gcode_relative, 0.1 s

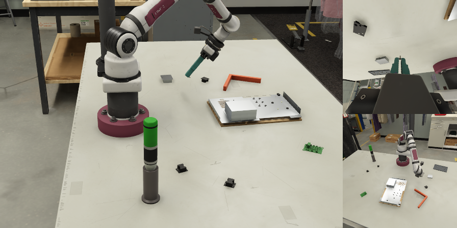R 256 267 828, -59 6 -81, -27 -96 12, 6. Camera 1 -1324 1496, 11 88 -47, 99 -11 2

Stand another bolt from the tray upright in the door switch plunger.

G91 G1 X15.1 Y-15.3 Z-0.6 A1.3 B2.0 C-0.9 S3.6
